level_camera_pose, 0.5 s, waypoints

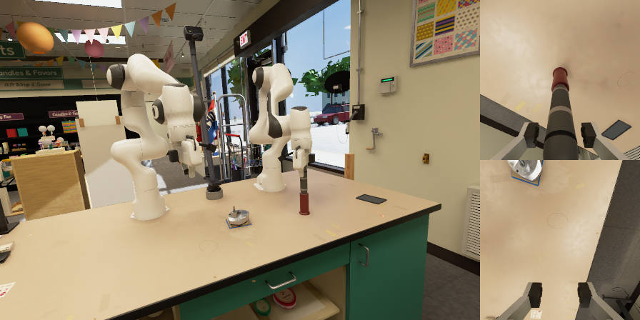R -184 177 789, 3 100 2, 51 0 -86, 42. L 262 273 1049, 3 100 -1, 45 0 89, 50. Camera 1227, -1 18 98, 100 7 0
R454544447503600502551500414042 L565568512503600499545500589050

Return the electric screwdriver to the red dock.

L566563512503600499545500589050
